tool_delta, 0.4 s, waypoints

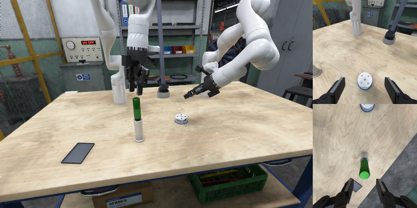R -85 169 545, -12 99 -9, 63 0 -78, 51. L 166 243 664, -56 62 56, 71 0 70, 82. Camera 415, -1 40 92, 100 2 0

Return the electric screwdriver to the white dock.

done
